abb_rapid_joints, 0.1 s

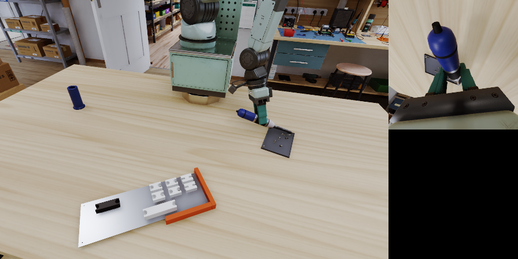R joints -55 49 -1 139 -3 -32 -48, 223 272 817, 23 31 -92, -93 -21 -30, 32. Camera 897 161 1247, -77 -16 -61, -23 97 3
MoveAbsJ [-54.8,49.5,-1.4,139.4,-2.6,-31.6,-48.5], vmax, fine, tool0;
g_MoveTo 32.4;

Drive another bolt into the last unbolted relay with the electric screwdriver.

MoveAbsJ [-53.9,46.2,-1.4,141.4,-3.6,-30.2,-48.6], vmax, fine, tool0;
g_MoveTo 0.4;
